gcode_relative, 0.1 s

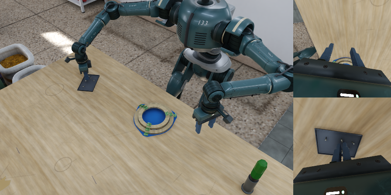R 517 -453 795, 0 0 -100, -54 -84 0, 7. L 457 343 948, 0 -1 -100, 95 -32 1, 54. Base. Camera 1043 619 1759, -48 -51 -72, -70 71 -3

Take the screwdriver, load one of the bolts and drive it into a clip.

T1 G91 G1 X0.0 Y0.0 Z0.0 A0.0 B0.0 C0.0 S8.3
T2 G91 G1 X0.7 Y23.0 Z7.9 A-0.1 B0.1 C-0.6 S58.5
